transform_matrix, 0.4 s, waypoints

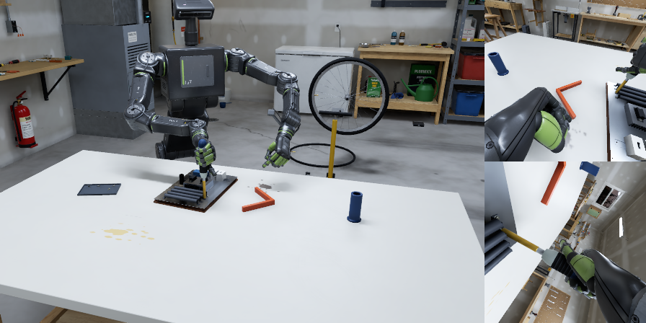R 706 -213 925, 60 -76 -26, 78 63 -4, 0, tips 65 97 78, 21 30 71, 5 29 61, -11 28 56, -27 37 70. L 638 96 858, -17 -61 -77, -98 15 10, 0, tips 21 -44 80, 17 -47 124, 6 -44 74, -10 -40 66, -22 -38 60. Base. Camera 2032 -613 1476, -85 37 -36, 40 92 0
right matrix: -0.194 0.775 0.601 0.706 0.175 0.630 -0.757 -0.213 -0.965 -0.042 -0.258 0.925; gripper: 0.000; thumb: 0.065 0.097 0.078; index: 0.021 0.030 0.071; middle: 0.005 0.029 0.061; ring: -0.011 0.028 0.056; little: -0.027 0.037 0.070
left matrix: -0.054 -0.984 -0.171 0.638 -0.774 0.149 -0.615 0.096 0.630 0.099 -0.770 0.858; gripper: 0.000; thumb: 0.021 -0.044 0.080; index: 0.017 -0.047 0.124; middle: 0.006 -0.044 0.074; ring: -0.010 -0.040 0.066; little: -0.022 -0.038 0.060
base: 0.000 0.000 0.000

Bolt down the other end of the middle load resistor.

right matrix: -0.196 0.775 0.601 0.707 0.175 0.630 -0.756 -0.211 -0.965 -0.043 -0.259 0.924; thumb: 0.064 0.096 0.080; index: 0.021 0.030 0.070; middle: 0.005 0.031 0.059; ring: -0.011 0.029 0.053; little: -0.027 0.039 0.068
left matrix: -0.053 -0.984 -0.172 0.638 -0.775 0.149 -0.615 0.095 0.630 0.100 -0.770 0.858; thumb: 0.022 -0.044 0.080; middle: 0.006 -0.043 0.075; ring: -0.010 -0.040 0.065
